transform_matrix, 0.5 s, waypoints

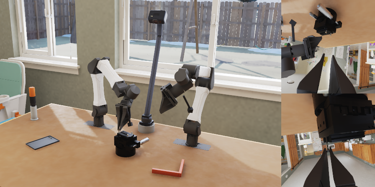R 306 -17 126, 89 16 -42, -19 98 -3, 8. L 248 187 235, 36 -71 -60, 89 45 0, 17. Camera 1555 667 728, -87 -40 -28, -42 91 2
right matrix: -0.405 -0.189 0.895 0.306 -0.109 0.981 0.158 -0.017 -0.908 -0.034 -0.418 0.126; gripper: 0.008
left matrix: -0.267 0.895 0.358 0.248 0.542 0.447 -0.712 0.187 -0.797 0.004 -0.604 0.235; gripper: 0.017

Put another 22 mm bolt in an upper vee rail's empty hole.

right matrix: -0.403 -0.192 0.895 0.307 -0.111 0.981 0.161 -0.016 -0.908 -0.034 -0.417 0.120; gripper: 0.003
left matrix: -0.267 0.895 0.358 0.248 0.543 0.446 -0.712 0.187 -0.796 0.004 -0.605 0.235
